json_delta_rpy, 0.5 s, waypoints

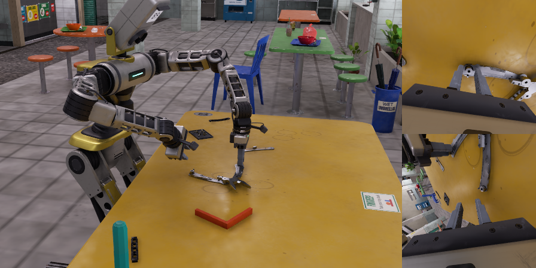R 380 -107 108, -1 76 -65, 10 -65 -76, 30. L 523 95 27, 0 1 -100, 23 -97 -1, 27. Base. Camera 1097 -1511 747, -40 85 -34, 90 43 1

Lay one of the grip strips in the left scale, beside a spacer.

{"right": {"position": {"x": 0.0, "y": -0.1, "z": -0.2}}, "left": {"position": {"x": -0.6, "y": 1.1, "z": 10.0}, "rotation": {"roll": -0.5, "pitch": 0.0, "yaw": 0.0}}}
